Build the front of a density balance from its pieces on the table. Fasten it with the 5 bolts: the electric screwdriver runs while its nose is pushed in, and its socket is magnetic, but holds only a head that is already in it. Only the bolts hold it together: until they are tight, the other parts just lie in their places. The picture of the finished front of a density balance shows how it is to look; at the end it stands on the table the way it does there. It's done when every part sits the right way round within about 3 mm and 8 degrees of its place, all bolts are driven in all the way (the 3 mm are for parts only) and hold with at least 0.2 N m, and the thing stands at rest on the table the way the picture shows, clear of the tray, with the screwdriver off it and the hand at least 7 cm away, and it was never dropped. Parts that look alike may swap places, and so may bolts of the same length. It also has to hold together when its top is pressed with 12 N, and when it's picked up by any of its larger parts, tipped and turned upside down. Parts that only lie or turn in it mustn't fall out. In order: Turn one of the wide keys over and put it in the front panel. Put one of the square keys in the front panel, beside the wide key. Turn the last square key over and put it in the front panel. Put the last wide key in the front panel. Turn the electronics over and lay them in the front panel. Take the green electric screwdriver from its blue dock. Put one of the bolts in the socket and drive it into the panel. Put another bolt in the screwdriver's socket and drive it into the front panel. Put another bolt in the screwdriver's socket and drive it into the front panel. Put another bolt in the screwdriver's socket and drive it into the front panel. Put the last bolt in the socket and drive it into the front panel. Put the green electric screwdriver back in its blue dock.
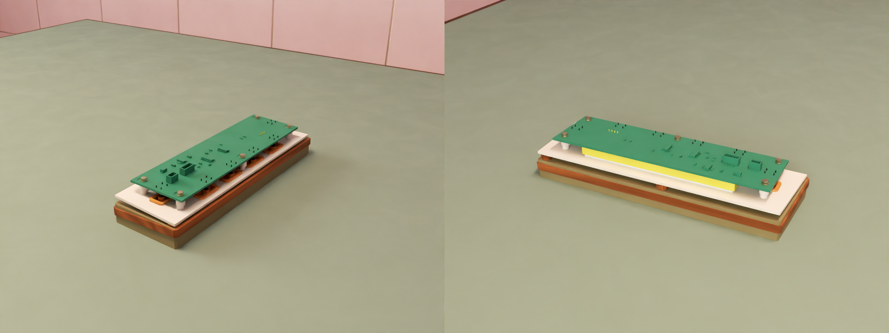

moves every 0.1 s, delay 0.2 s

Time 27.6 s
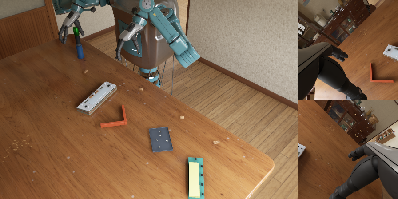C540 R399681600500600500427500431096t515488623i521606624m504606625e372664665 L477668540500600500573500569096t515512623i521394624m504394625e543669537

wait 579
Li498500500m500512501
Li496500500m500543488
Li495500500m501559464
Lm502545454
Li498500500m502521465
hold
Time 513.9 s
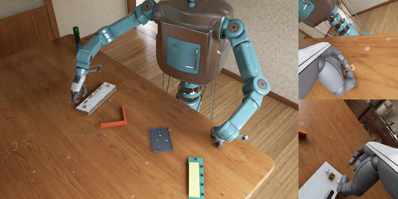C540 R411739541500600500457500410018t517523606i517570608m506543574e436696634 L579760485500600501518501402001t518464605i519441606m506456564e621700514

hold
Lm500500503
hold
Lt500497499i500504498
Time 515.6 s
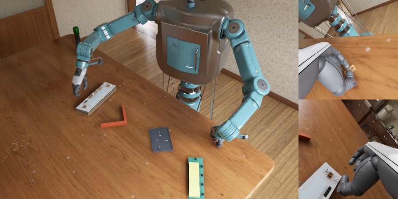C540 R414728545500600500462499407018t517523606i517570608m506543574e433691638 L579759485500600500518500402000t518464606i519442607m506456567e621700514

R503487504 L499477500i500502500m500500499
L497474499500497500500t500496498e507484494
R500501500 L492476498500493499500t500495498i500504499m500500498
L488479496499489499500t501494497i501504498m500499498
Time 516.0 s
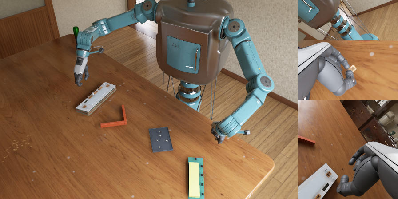C540 R417718549500600500467500405018t517523606i517570608m506543574e431687642 L580751484500600500519500402000t518463606i519443606m506456567e624695512

L484483495499485499500m500499498
L482486494499483499500i501505498m500499498
L480489493499482499500t500494497
L479492493499482499500
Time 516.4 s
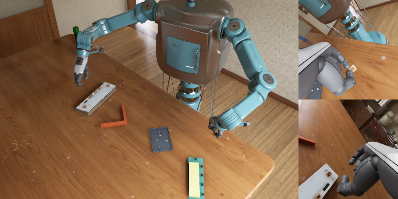C540 R417718549500600500467500405018t517523606i517570608m506543574e431687642 L575742483502600499534498406000t518463606i519444606m506455564e625691510

L479495493499482498500
L478498493498482498500
L477500494498481499500t500493496
L476500494498482499500i500504499
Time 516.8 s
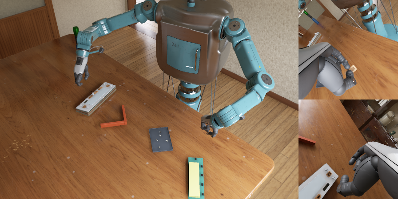C540 R417718549500600500467500405018t517523606i517570608m506543574e431687642 L566738480505600498557496418000t518463607i519444607m507455563e622691509

L477500493499482499500
L476501492499482499500
L476501492498482498500i501504498
L477500493498482498500
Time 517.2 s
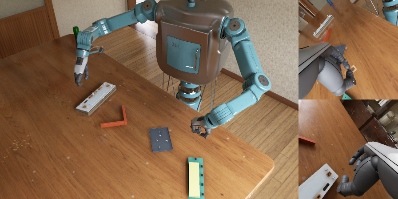C540 R417718549500600500467500405018t517523606i517570608m506543574e431687642 L556738477508600498577493437000t518463607i519444607m507455563e618692509

L477500493498482499500
L477500493498482499500
L477501492498481499500
L477501492498481499500
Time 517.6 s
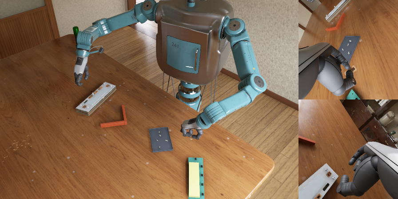C540 R417718549500600500467500405018t517523606i517570608m506543574e431687642 L546739473511599498591489460000t517463606i519444607m507455563e614693509

L478501492498482499500
L479501493499484499500
L482501494499486499500
L486501496499489499500
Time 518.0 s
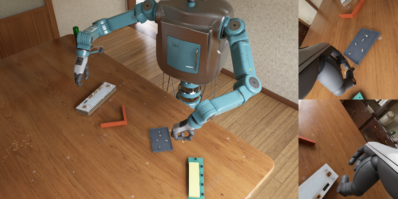C540 R417718549500600500467500405018t517523606i517570608m506543574e431687642 L537739470513599499598487487000t517463606i519444607m507455563e608694508

L493501497499494499500
L498500499
hold
hold
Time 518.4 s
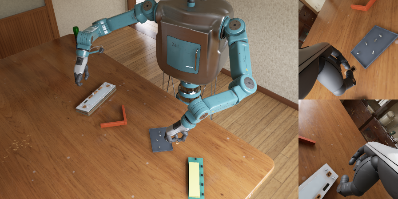C540 R417718549500600500467500405018t517523606i517570608m506543574e431687642 L531739468515599501599485503000t517463606i519444607m507455563e603694508

hold
Lt501493496
hold
hold
hold
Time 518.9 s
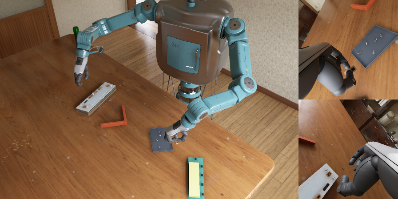C540 R417718549500600500467500405018t517523606i517570608m506543574e431687642 L531739468515599501599485503000t517463606i519444607m507455563e604694508

B500495494
B500485482
B500473468
B499461455
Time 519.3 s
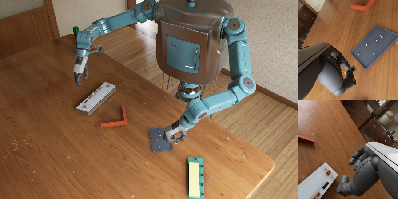C540 R415718552500600500466500406018t517523606i517570608m506543574e431687643 L528740469515599501599485501000t518463606i519444607m507455563e602694508

B498452444
L500499501499500500500 B498445436
B497441431
B497439429
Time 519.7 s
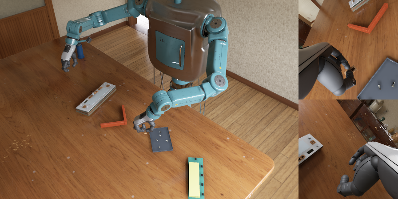C540 R390718586500600500452500412018t517523606i517570608m506543574e421687669 L490739487515599498598485486000t518463606i519444607m507455563e574694513

L500500501 B497440430
B497444434
B498451442
B499459451
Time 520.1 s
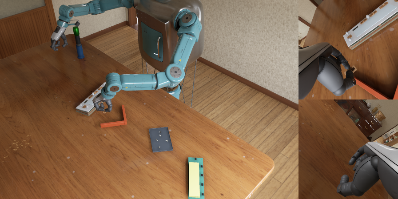C540 R364718641500600500435500424018t517523606i517570608m506543574e413687715 L440739523514599494593485466000t518463606i519444607m507455563e528694530

B499469463
B499481477
B500493491
hold
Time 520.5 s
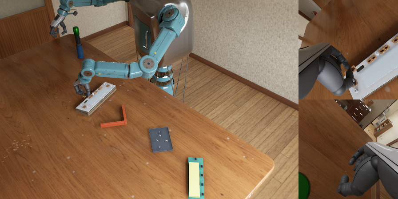C540 R354718678500600500425500434018t517523606i517570608m506543574e413687749 L413739551514599492587484453000t518463606i519444607m507455563e498694548

hold
hold
hold
hold
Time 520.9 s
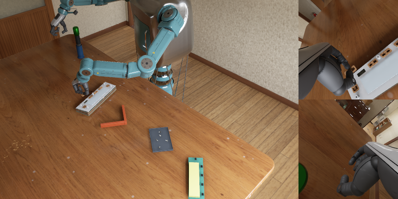C540 R355718679500600500424500434018t517523606i517570608m506543574e414687752 L413740551513599492587485453000t518463606i519444607m507455563e496694550

hold
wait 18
Lt502493496
hold
hold
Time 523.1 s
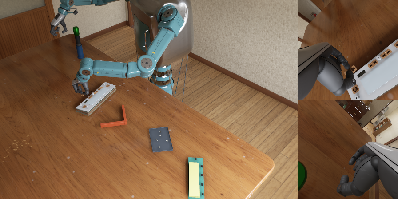C540 R354718679500600500424500435018t517523606i517570608m506543574e414687752 L412739551513599492587485453000t518463606i519444607m507455563e496694550

hold
hold
hold
hold
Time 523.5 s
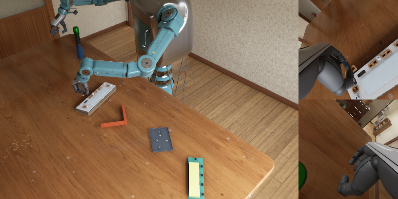C540 R354718679500600500424500435018t517523606i517570608m506543574e414687752 L412739551513599492587485453000t518463607i519444607m507455563e496694550

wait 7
L500501500i500503499
L499505502t500494496i500502499
L498509504501501500500t500495497i500502500
L497513504
L498515502t500496497
L499514501500500501500t500497498
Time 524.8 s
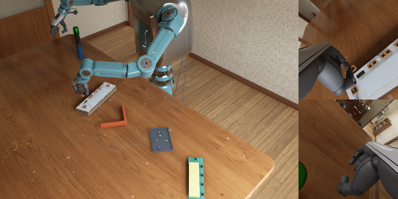C540 R354718679500600500424500435018t517523606i517570608m506543574e414687752 L412741552513599493587485452000t518462606i518443608m507455563e495695551

L500511500m500501501
hold
hold
L500500500m500500501
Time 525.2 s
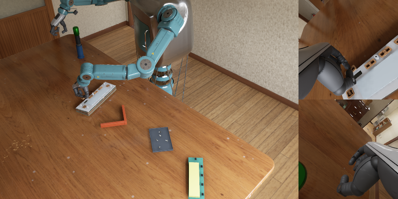C540 R354718679500600500424500435018t517523606i517570608m506543574e414687752 L411747553512599493586486452000t518462606i518442609m507455563e495697552

hold
Lt500498499m500500501
hold
Li501503498
hold
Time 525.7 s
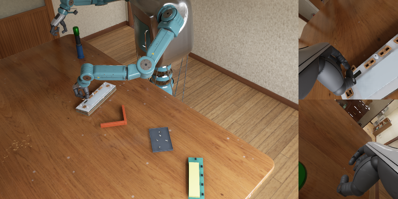C540 R354718679500600500424500435018t517523606i517570608m506543574e414687752 L411748553512599493587486452000t518462606i518442609m507456565e495697552

hold
hold
hold
hold
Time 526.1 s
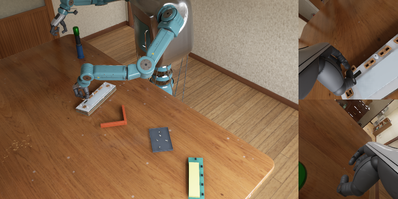C540 R354718679500600500424500435018t517523606i517570608m506543574e414687752 L412748553512599493587486452000t518463606i519443608m507456565e495697552

hold
hold
hold
hold
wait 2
